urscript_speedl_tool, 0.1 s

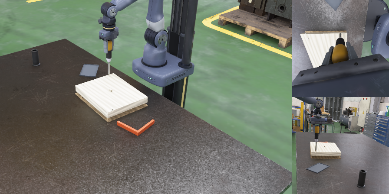R -157 845 1801, -1 100 0, 57 0 82, 36. Base. Camera 1062, 3 54 84, 100 -5 0

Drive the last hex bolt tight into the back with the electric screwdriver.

speedl(in_tool([0.000, 0.000, 0.000, 0.00, 0.00, 0.00]), a=5)
rq_move(255)
set_base([0.000, 0.000, 0.00])
